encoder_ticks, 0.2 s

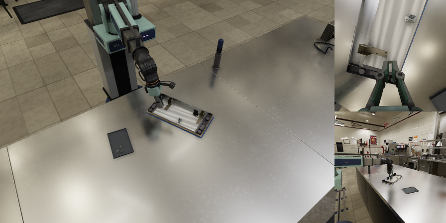R joints 10 87 63 63 11 -77 -58, 673 -73 818, 21 14 -97, 72 -69 6, 6. Torso joints 580. Base. Camera 1359 -471 1647, -56 36 -74, 55 84 -1
2167,3037,63,63,2168,1177,1383,6,580,0,0,2048

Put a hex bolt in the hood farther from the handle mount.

2134,3042,70,70,2134,1112,1193,7,580,0,0,2048
